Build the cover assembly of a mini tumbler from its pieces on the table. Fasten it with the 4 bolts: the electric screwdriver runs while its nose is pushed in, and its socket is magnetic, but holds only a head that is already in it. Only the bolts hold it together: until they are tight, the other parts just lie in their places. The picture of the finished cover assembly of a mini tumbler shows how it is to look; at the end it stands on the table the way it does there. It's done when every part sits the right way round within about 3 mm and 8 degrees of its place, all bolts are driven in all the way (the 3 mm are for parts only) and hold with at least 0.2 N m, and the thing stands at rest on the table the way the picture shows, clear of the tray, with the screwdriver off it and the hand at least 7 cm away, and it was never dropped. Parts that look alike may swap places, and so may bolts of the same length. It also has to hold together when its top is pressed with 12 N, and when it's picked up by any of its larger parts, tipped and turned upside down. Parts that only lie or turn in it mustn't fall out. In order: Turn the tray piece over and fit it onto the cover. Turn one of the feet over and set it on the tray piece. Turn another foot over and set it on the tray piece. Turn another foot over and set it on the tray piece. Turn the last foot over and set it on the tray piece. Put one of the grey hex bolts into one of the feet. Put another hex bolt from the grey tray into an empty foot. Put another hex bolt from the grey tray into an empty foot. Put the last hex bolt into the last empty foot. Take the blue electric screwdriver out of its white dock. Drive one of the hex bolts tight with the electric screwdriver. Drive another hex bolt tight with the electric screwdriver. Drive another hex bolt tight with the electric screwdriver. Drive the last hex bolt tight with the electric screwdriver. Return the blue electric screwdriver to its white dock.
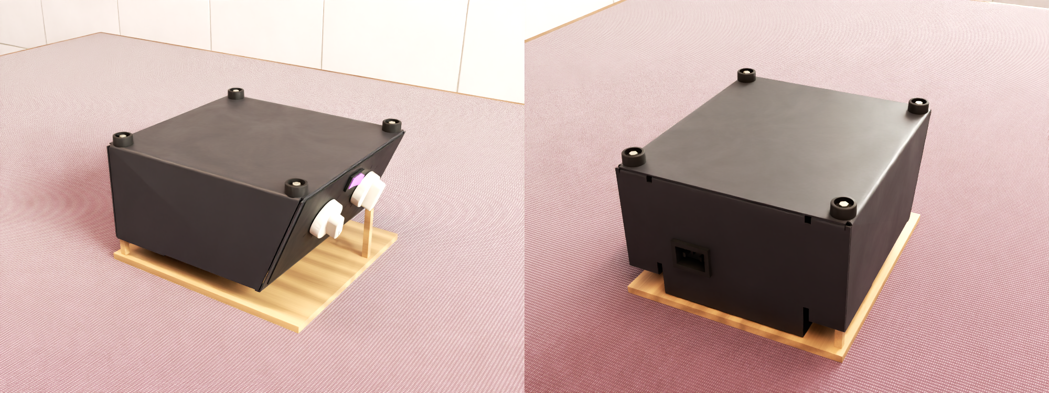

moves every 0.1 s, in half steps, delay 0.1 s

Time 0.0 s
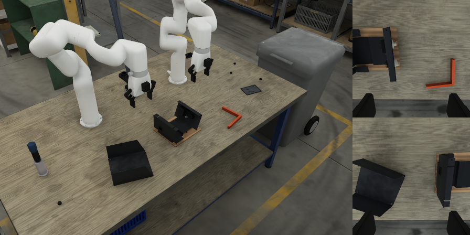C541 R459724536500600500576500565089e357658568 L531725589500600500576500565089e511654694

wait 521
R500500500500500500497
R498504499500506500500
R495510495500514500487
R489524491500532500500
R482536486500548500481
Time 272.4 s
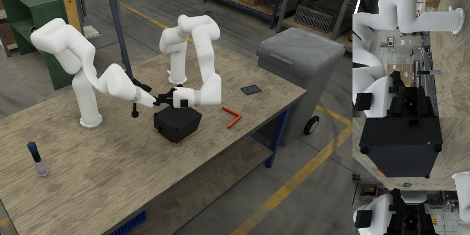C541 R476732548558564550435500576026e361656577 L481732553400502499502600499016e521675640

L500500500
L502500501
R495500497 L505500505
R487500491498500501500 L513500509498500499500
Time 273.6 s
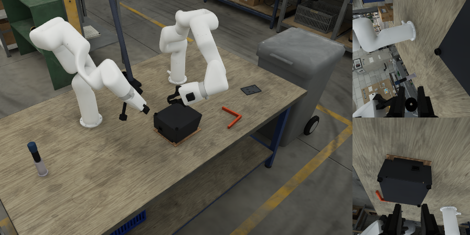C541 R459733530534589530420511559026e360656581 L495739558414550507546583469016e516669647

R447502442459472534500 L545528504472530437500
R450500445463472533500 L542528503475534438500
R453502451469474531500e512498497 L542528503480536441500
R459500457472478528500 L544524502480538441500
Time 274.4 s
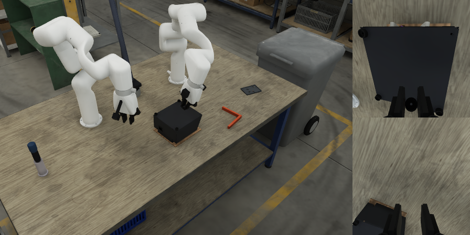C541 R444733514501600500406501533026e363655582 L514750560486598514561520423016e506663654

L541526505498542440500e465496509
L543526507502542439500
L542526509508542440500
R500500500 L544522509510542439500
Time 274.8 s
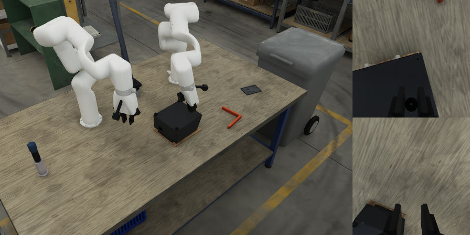C541 R445733514500600500406500533026e363655582 L523754562530594514540501408016e500663655

L537520506510536445500
L531520506510528454500
L524514504508520467500
L514510505507512479500
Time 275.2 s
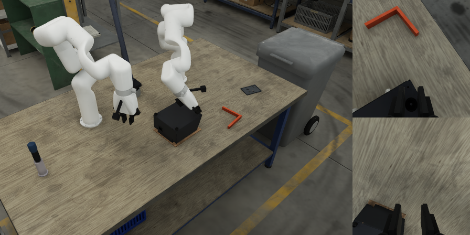C541 R445733514500600500406500533026e363655582 L529758562560579511519499402016e495664653

L507504502504506491500
hold
hold
hold
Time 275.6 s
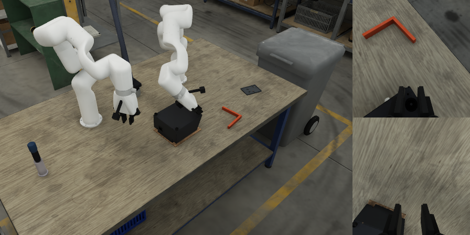C541 R445733514500600500406500533026e363655582 L530758563563577510517500401016e495665652

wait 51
L505502503
L510506506
L515512508
L514514506
L507514504
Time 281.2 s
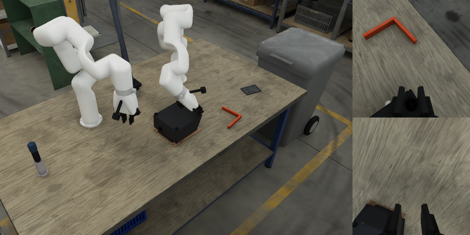C541 R445733514500600500406500533026e363655582 L532760564563577511517500401016e495664653

L502510501
L500508500
L500506500500500500514
L501504502500500500507
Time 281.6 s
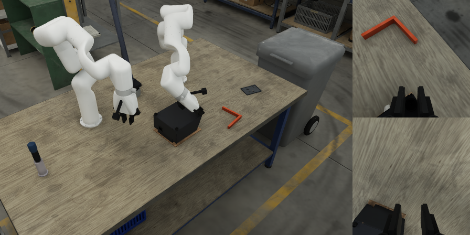C541 R445733514500600500406500533026e363655582 L533762564563577510517500401016e495665652

hold
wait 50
L500500500
L500496500
L500490500
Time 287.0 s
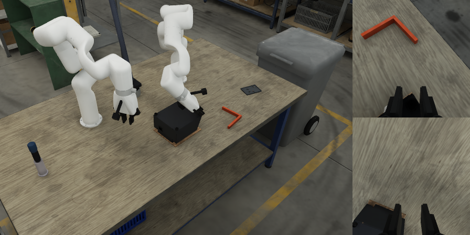C541 R445733514500600500406500533026e363655582 L533762564563577511517500401023e495665652

L507482502498498501500
L515476510498496501503
L532478526501490502503
L545482544499484504503
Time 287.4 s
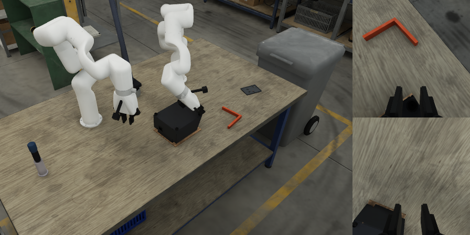C541 R445733514500600500406500533026e363655582 L535758567563577512520499402026e497663655

L563488557498478507496
L574496567498476509500
L583500575498474509500
L581502577496472509504
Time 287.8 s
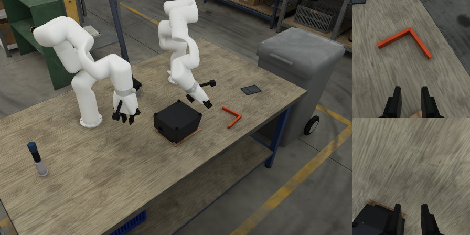C541 R445733514500600500406500533026e363655582 L547756578557580519533499406026e502659662

L576502575496474509500
L581504575496474509490
L583504575496474507500
L585504574496472507503
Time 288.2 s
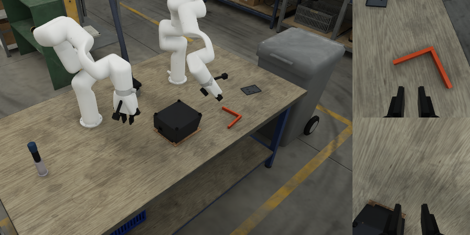C541 R445733514500600500406500533026e363655582 L563757594548584526550499413016e507657670

L578504572496472507500
L578502574496472507500
L582502573494474508500
L581504567493474506500
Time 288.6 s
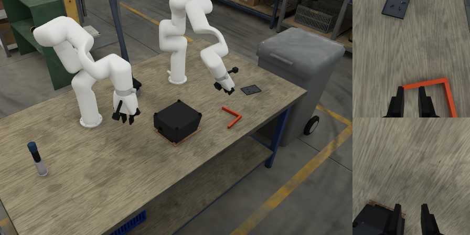C541 R445733514500600500406500533026e363655582 L579758610538587532566499425019e511656674

L581506569493472506500
L582506573493472506500
L581504575493474506500
L581502575493474504500
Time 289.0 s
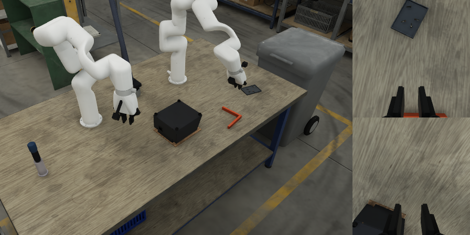C541 R445733514500600500406500533026e363655582 L595759625527590534579499439019e514656674

L577500570493474504500
L580500572493474504500
L575500571493476504500
L565500565492478502500e519510480
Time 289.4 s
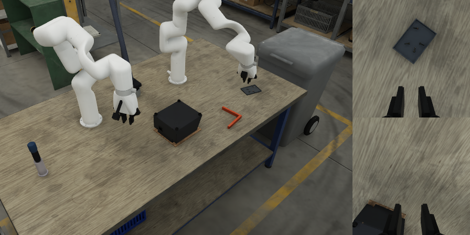C541 R445733514500600500406500533026e363655582 L611759640518592534589499455019e519658671

L549502551494484502500
L535500536496488501500
L519500518
L508500506
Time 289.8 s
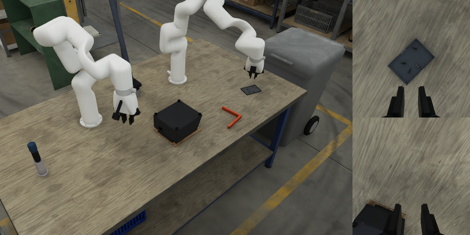C541 R445733514500600500406500533026e363655582 L620759650513594532594499465019e522659668

L502500499500500500500
hold
L500500500
hold
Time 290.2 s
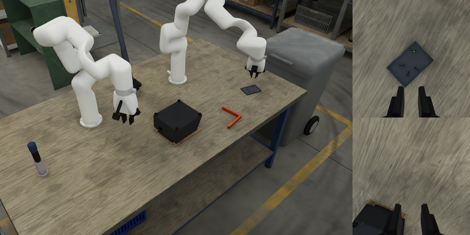C541 R445733514500600500406500533026e363655582 L620759651513594532594499465019e522659668

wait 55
L501506502499502498500
L501514504501506498500
L502530508505514496500
L503544510507522494500
L502560514511530493500
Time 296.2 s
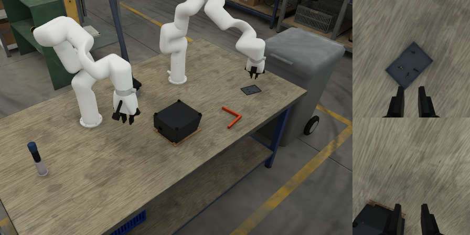C541 R445733514500600500406500533026e363655582 L621765652518593533590498457019e522660667

L505568517514536490500
L503574518516538489500
L503566518514534490500
L501550512511526493500
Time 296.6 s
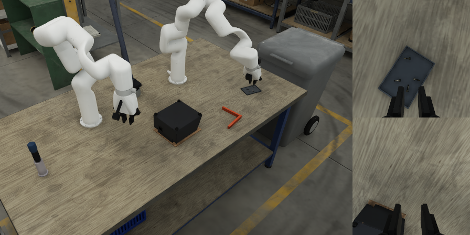C541 R445733514500600500406500533026e363655582 L622778655532587537577499436019e524663661

L500534508507518496500
L499518504
L499508504
L500500500499500498500
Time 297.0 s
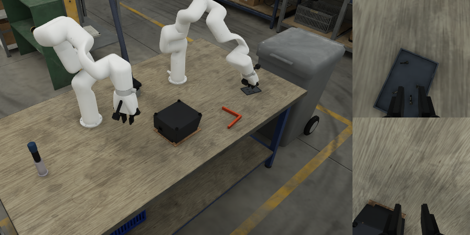C541 R445733514500600500406500533026e363655582 L621783656536586537572500431019e525664658

L502500499
hold
hold
hold
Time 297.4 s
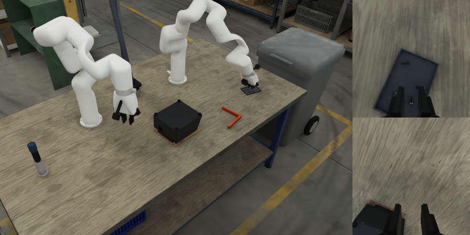C541 R445733514500600500406500533026e363655582 L622783656537585537572499430019e525664658

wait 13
L500500500500500500491
L500504500
L502510499
L502514499
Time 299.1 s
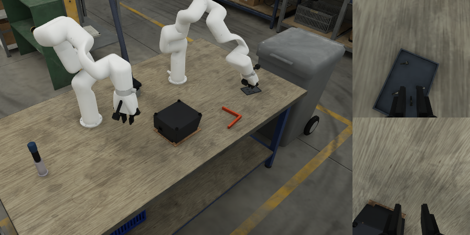C541 R445733514500600500406500533026e363655582 L622783656537585537572499431009e525665657

L502512499
L500512500
L500514500
L500514500
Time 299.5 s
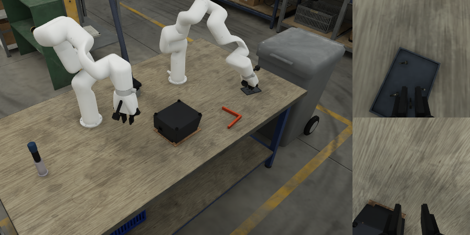C541 R445733514500600500406500533026e363655582 L622786656537585537572499431009e527666655

L500514500
L500510500
L498510501
hold
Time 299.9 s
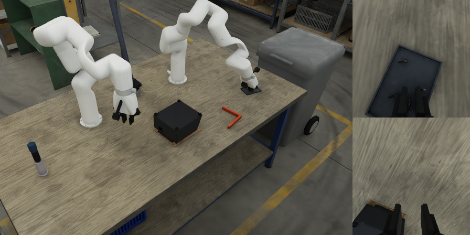C541 R445733514500600500406500533026e363655582 L622788656537585537572499430009e527668654

L500504500
L502502499
L500504500
hold
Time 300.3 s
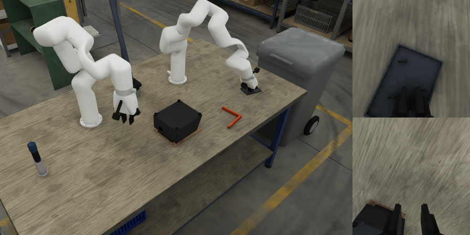C541 R445733514500600500406500533026e363655582 L622789656537585537572499431009e528668653

L500500500
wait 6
L500500500500500500491
hold
hold
hold
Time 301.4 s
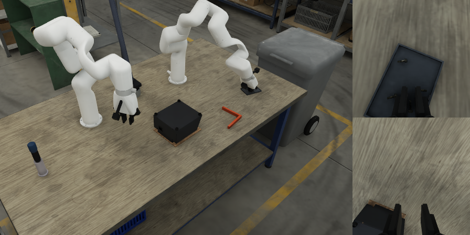C541 R445733514500600500406500533026e363655582 L622789656536585537572499431006e528668653

hold
hold
hold
hold
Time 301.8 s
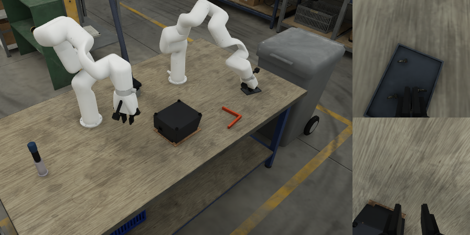C541 R445733514500600500406500533026e363655582 L622789656537585537572499430002e528668653

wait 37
R503500503498498501500 L500498500
R509500510496494501500 L500494500
R523500523492488502503 L497484497501502502500
R537500536485482504503 L489472491502504506500
R551500550479474506497 L474464480503510512500
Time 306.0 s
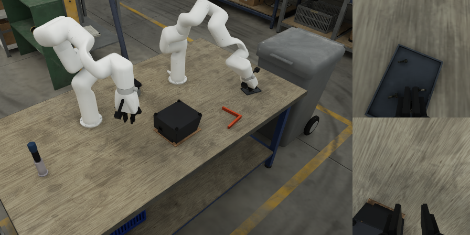C541 R447733517500600496404501528026e363655583 L622787656536586537571500430002e526666656

R564500559474468505500 L454460467505514519500
R571500563472466504493 L435462458507518527500
R574502565472464504500 L425462446509522533500
R571504562471466502500 L421466445509524535500
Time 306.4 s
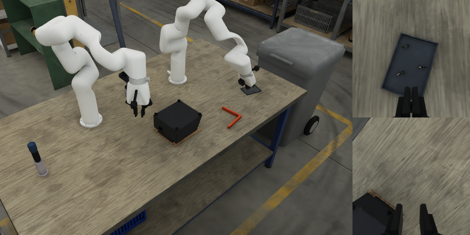C541 R460733529500597477400501506022e364655584 L612779649528589536562512423002e521660665

R573504563471464500500 L419462439508526535500
R573504563472464497500 L418462444506526536500
R574502565472464495500 L418462442504528536500
R575500569471464493497 L416464442502528537500
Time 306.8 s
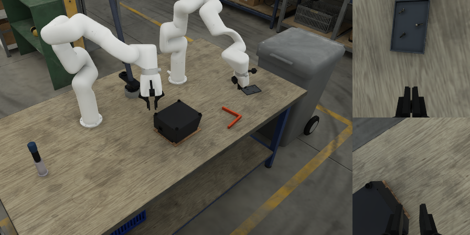C541 R474734542508591460402500481022e367654585 L596772637513593535542527414002e517657671

R576498575473464491500 L416466444502526537500
R576496573474464488497 L419466445500526537500
R581496575474464486500 L414464443498528538500
R577500570474466486500 L419464445497526536500
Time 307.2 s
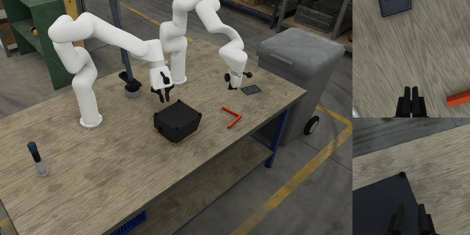C541 R492733560529579447411501454018e373654586 L577764624494594534513534407002e515657671

R577500568475464486500 L418466442495526535500
R574500567477464484500 L420468441493526535500
R574498567476464482500 L420468441491528536500
R572500567478464481503 L425466446491526536500
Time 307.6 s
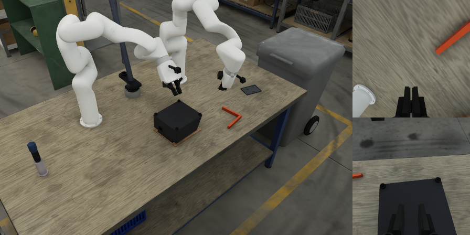C541 R505734573548568444424501435018e382654586 L563758613480593532491530405002e514657670

R575500569480464479503 L421464447491526536500
R572502567482466478503 L419462445489526534500
R567500565484468479495 L416464442487526535500
R554498552487474483500 L422466442484522533500
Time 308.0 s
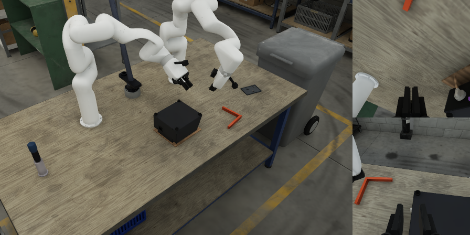C541 R519734587569552451442500419021e392655586 L547750602465589529467517407002e514658666

R538500533492482488500 L431470446485520529500
R522500519495490491500 L446472453488516524500
R512498505 L460480467492512517500
L479488483494506510500
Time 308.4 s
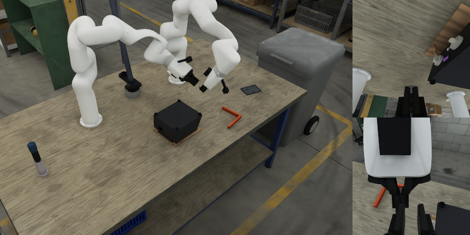C541 R526734594578544456451500413017e396656586 L534744591453584527453501412002e514660662

L492496492497502505500
hold
hold
R500500500
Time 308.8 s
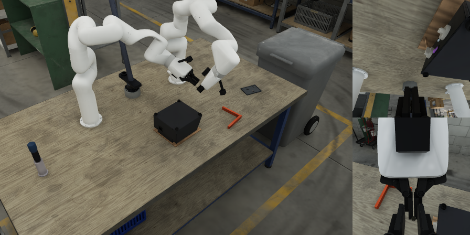C541 R526734594579544456451500413017e396656586 L533743589451583526451498413002e514660662

hold
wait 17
R500500500500500500503
R501504498500500500503
R503510495500500500496
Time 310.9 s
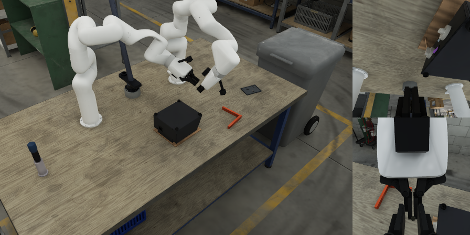C541 R526734594579544457451500413017e396656586 L533743590451583526451498413002e514660662

R504516491
R508518490
R508514492
R505508496
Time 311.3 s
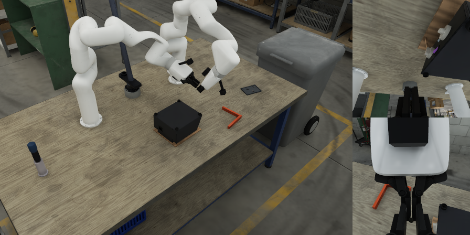C541 R527737592579544456451500413013e399656585 L533743590451583526451498413002e514660662

R504502499
hold
hold
R500500500500500500487
hold
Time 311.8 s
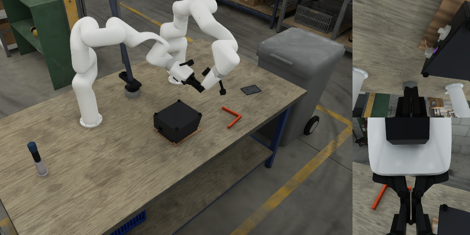C541 R528738592579544456451500413013e400657585 L533743590451583526451498413002e514660662

hold
hold
hold
hold
